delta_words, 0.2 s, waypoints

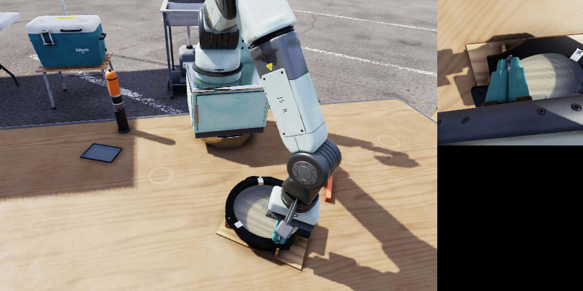R 150 524 344, -10 99 1, -94 -10 32, 6. Camera 591, 1 62 79, 100 -2 0

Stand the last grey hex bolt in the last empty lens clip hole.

R right 5 near 4 cw 29 close 6
